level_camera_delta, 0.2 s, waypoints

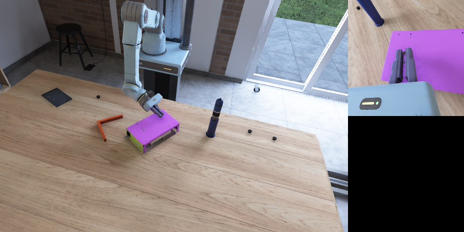R -15 730 776, 76 39 -53, -57 0 -82, 6. Base. Camera 825, 5 69 73, 100 -7 0

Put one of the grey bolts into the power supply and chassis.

R498503499500500500494
